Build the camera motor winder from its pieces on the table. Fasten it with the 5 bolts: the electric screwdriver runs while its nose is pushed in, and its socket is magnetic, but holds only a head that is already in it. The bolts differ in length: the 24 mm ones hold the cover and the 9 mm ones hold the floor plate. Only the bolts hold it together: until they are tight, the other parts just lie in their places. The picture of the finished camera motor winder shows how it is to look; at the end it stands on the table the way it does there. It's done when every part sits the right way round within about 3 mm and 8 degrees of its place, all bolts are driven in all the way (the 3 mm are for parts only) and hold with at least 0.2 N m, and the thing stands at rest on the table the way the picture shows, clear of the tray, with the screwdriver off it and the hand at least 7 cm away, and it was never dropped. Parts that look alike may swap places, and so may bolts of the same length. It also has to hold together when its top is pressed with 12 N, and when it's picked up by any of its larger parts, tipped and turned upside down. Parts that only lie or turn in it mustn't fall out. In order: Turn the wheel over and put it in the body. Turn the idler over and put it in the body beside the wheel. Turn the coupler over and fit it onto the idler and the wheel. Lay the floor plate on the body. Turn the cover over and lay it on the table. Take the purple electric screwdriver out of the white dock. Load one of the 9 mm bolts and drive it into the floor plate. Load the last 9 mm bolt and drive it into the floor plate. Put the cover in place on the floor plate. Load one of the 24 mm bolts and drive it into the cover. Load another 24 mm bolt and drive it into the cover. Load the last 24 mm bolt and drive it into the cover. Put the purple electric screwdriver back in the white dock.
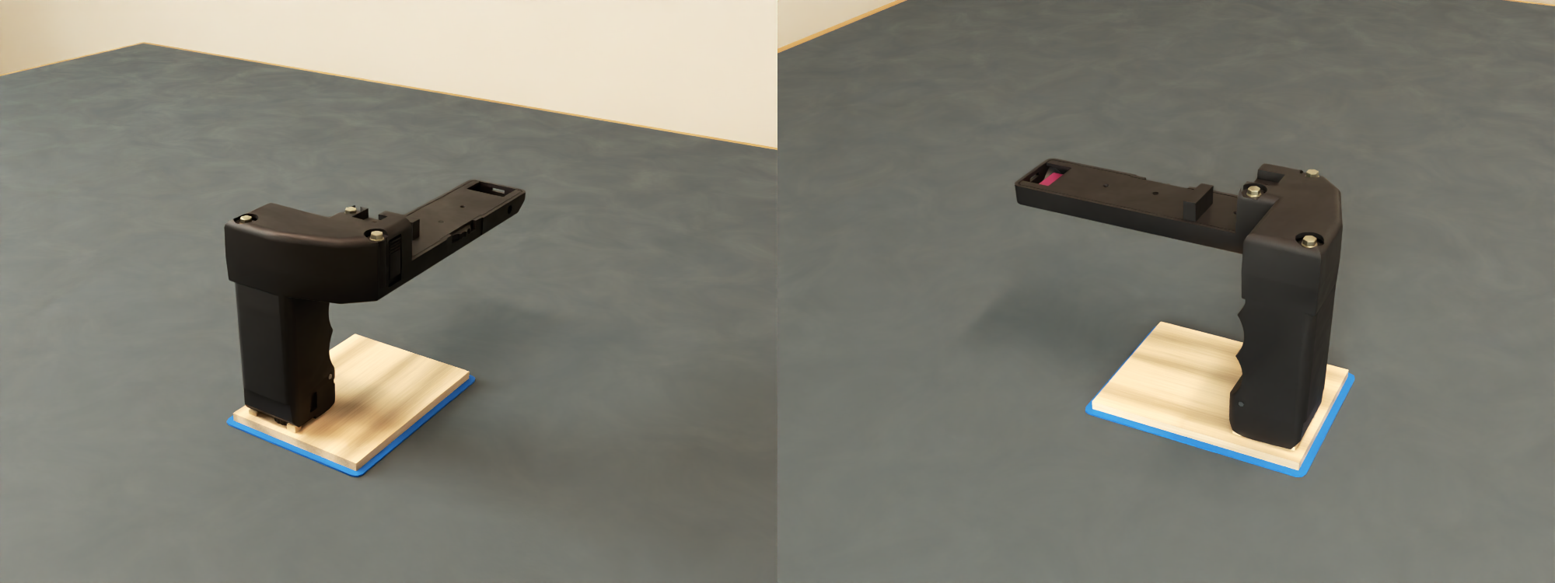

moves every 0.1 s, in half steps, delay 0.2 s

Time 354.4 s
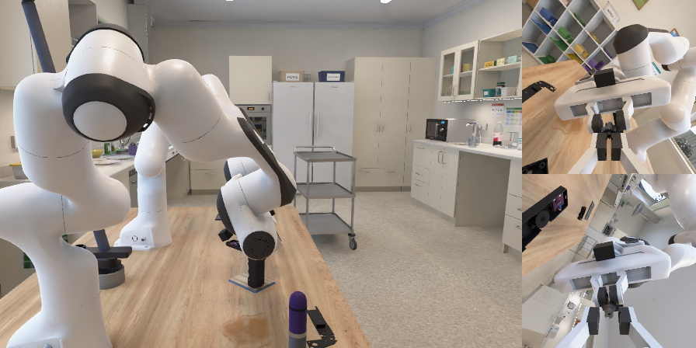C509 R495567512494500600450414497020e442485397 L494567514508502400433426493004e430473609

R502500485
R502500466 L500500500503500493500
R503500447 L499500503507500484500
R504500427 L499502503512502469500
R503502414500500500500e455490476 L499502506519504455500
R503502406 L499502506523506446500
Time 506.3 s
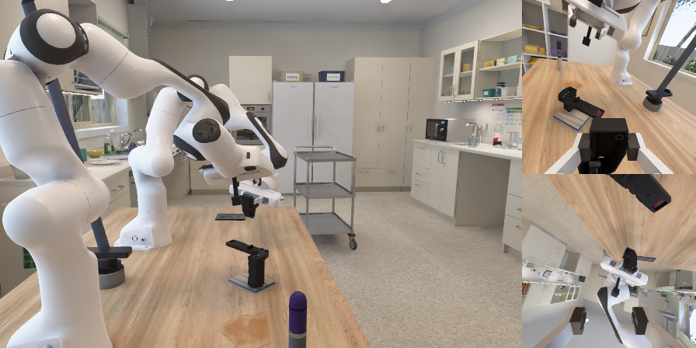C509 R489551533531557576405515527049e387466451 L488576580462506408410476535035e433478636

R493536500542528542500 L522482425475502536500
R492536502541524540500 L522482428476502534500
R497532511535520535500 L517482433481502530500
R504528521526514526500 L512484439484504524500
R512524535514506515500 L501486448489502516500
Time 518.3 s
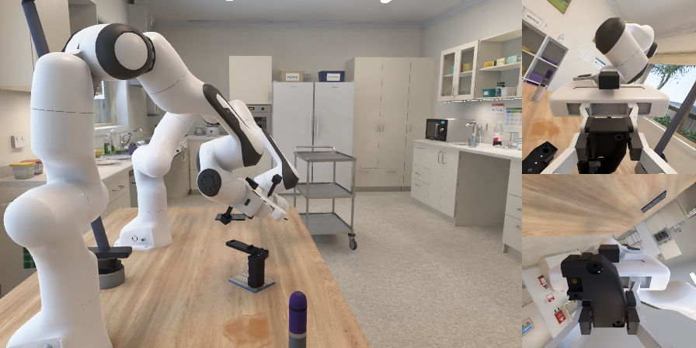C509 R493566548535534587426453548035e422467450 L493566549465465413426453548048e450492636

hold
L501502502
L504504510
R499500498498498497500 L506508522
R500500496492494491500 L510510536
R499498494485488479500 L507508550
R496496490475480466500 L499500559e486498527
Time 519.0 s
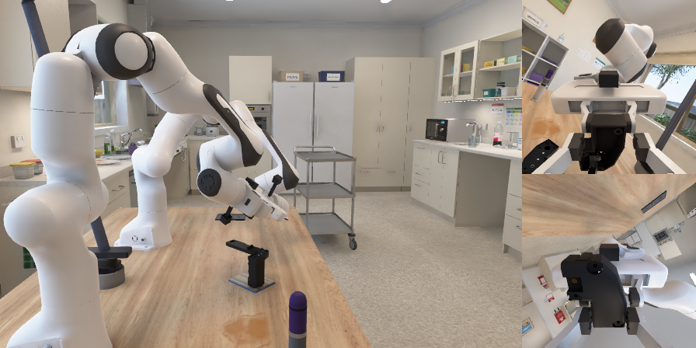C509 R493566548535534587426454548035e422467450 L494567551465465413426453548052e450492637

R494496487468474456500 L491494557
R495496484465472451500 L485490544500502500500
R493498485463468452500 L486490527
R489502490463466452500
R484508493466464453500
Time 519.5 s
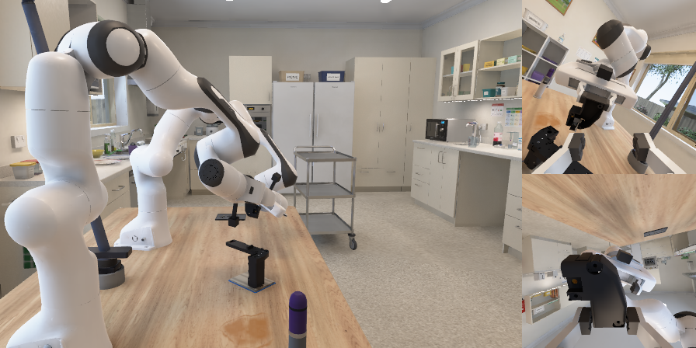C509 R492565545532543584408493538035e417466450 L493567564465465413426453548052e447491642

R479514496467464454500
R476520499467462454500
R472524501468460456500 L500500500
R472526503469458458500
R472524503469456458500
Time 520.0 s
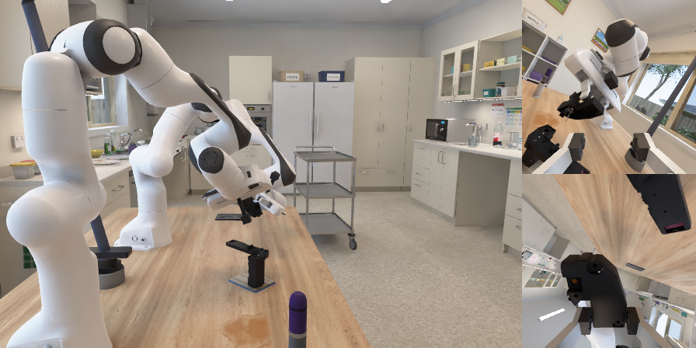C509 R488568543526557578409542500035e414466451 L492566566465465413426453549052e446491642

R473524505470454459500
R474524504471452461500
R474526504473452460500
R472524503474450462500
R471524502475448464500
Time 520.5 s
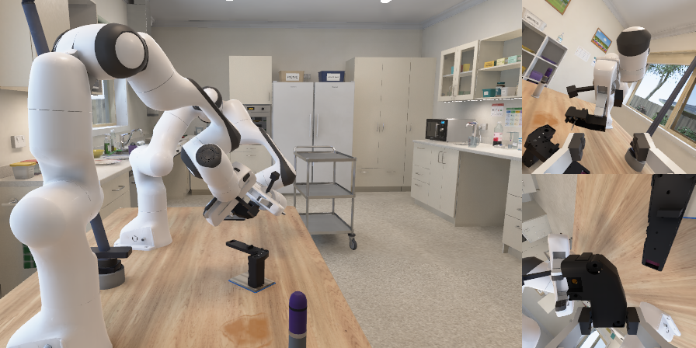C509 R480575544519568570442566452035e417466452 L492566566465465413426453549052e446491642

R472524503476446465500
R471524502476446465500e515504505
R471526502477446467500
R471524502481444469500
R472524503482442471500
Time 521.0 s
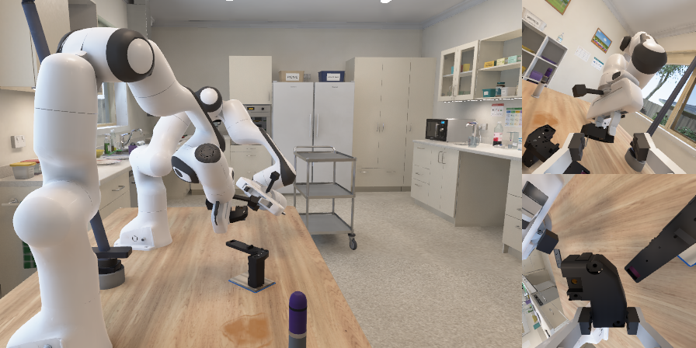C509 R472581545511579561499561421035e420468454 L492566566465465413426453549052e446491642

R473524502482442471500
R472526501483440473500
R471524502484438474500
R471524502485438476500
R471524502488438477500
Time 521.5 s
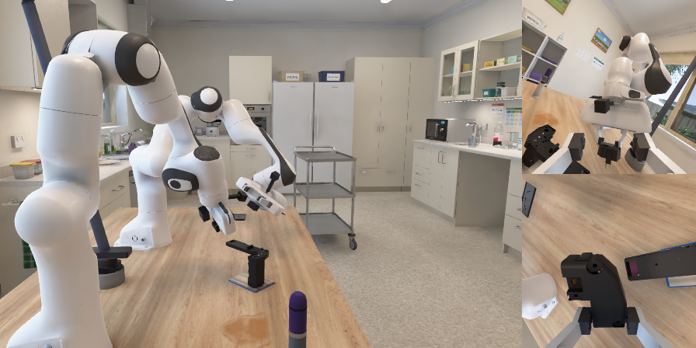C509 R465588545503586550557540428035e422468456 L492566566465465413426453549052e446491642

R472524501489436479500
R472522501488436481500
R472524501490436483500
R471526502491436485500
R472526503493434488500
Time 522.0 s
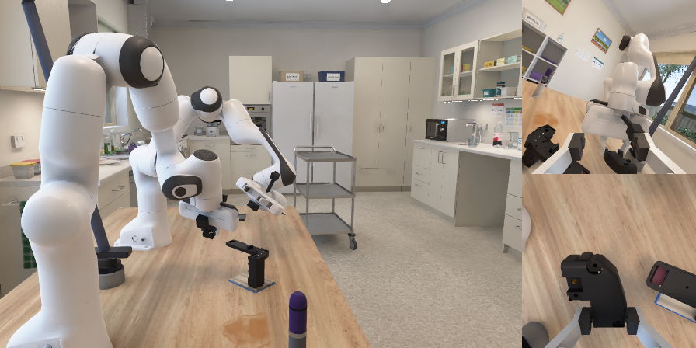C509 R457595545495592539595516472035e423469458 L492566566465465413426453549052e446491642

R472524503495434489500
R472522501495434489500
R472522501496432490500
R472522501496432493500
R471524499498434497500
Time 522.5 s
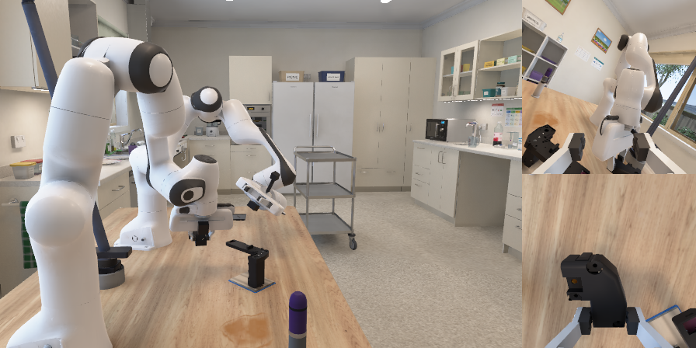C509 R449602546487596527594504533035e428472460 L492566566465465413426453549052e446491642

R473524498501434497500
R477530500502442499500
R480536503500454500500
R487544501500470500500
R496552500
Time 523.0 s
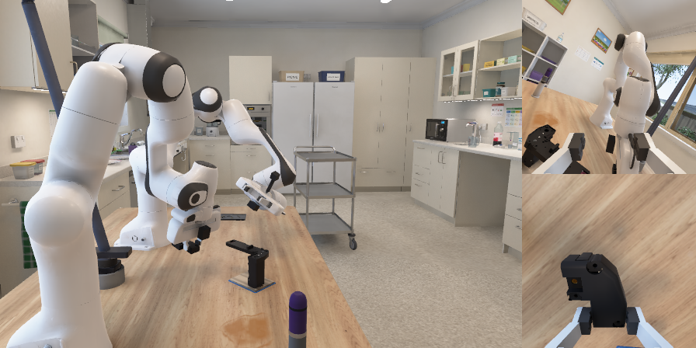C509 R443608546479597515558500582035e435476462 L492566566465465413426453549052e446491642

R497554499500498500500
R500544500
R500528500
R500518500
R498510501
